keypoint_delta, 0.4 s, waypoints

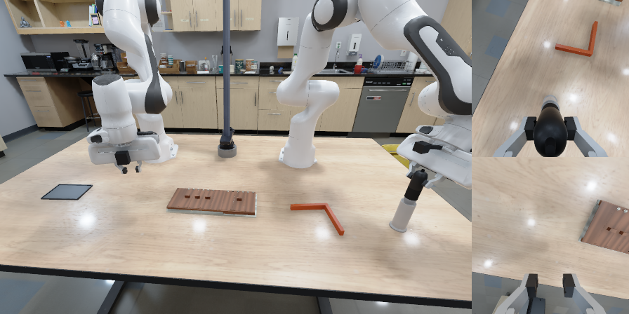R -344 362 618, 0 100 0, 98 0 17, 30. L 515 349 525, -51 85 -14, -26 0 96, 33. Camera 532, -1 46 89, 100 1 0

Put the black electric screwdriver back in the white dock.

R500500500 L499501500490500536510500465
